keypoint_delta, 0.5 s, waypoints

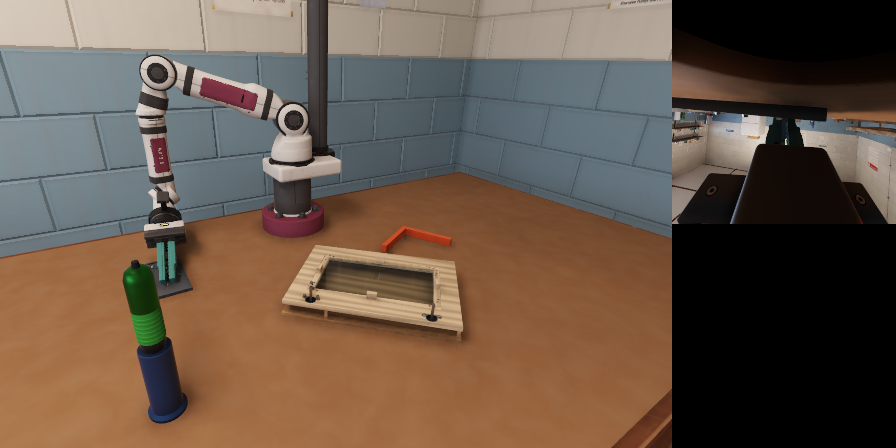R -336 410 648, 32 40 -86, 94 0 35, 6. Camera 426, 1 40 91, 100 -2 0

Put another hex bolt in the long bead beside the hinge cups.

R504479493513501505501503503
